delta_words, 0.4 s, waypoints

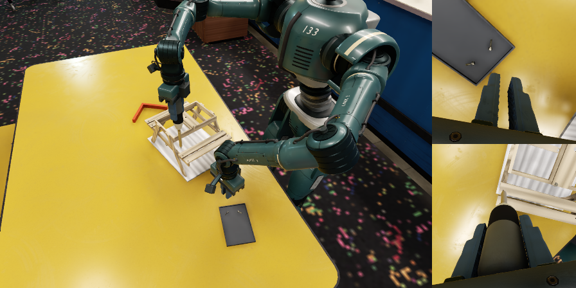R -124 581 731, -1 100 -1, 39 1 92, 36. L 36 794 572, 1 100 8, -64 -5 77, 11. Base. Camera 885, 0 70 71, 100 0 0

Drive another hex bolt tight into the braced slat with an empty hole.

R down 8 near 2 tipaway 0 close 36 L right 10 down 36 near 16 tipnear 5 cw 6 tipleft 1 B500500500
